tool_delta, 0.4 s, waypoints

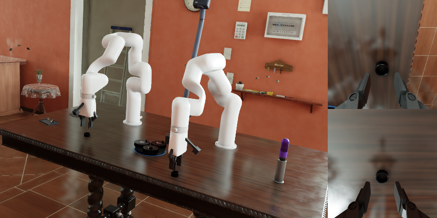R -392 571 1886, 0 100 0, -88 0 48, 48. L 104 586 1442, 0 100 1, -48 0 -88, 48. Camera 649, 2 23 97, 100 -9 0

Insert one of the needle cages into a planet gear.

R500500500500500500500 L502499526500501499500
